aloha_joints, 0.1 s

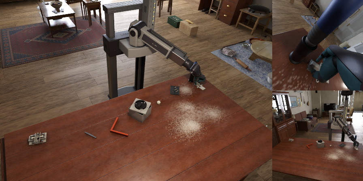R joints -30 71 109 39 -59 -84, 513 386 784, 4 0 -100, -11 99 0, 13, tips 15 26 122, 15 70 123, 7 36 84, -9 31 77, -18 32 69. Torso joints 678. Base. Camera 1474 -830 1919, -65 38 -66, 48 88 3
[-0.516, 1.239, 0.109, 0.678, -1.037, -1.469, 0.14, 0.015, 0.026, 0.122, 0.015, 0.070, 0.123, 0.007, 0.036, 0.084, -0.009, 0.031, 0.077, -0.018, 0.032, 0.069, 0.678, 0.000, 0.000, 0.000]

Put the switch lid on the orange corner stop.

[-0.516, 1.240, 0.109, 0.678, -1.037, -1.469, 0.14, 0.015, 0.025, 0.122, 0.015, 0.070, 0.123, 0.006, 0.036, 0.087, -0.009, 0.032, 0.077, -0.018, 0.033, 0.070, 0.678, 0.000, 0.000, 0.000]
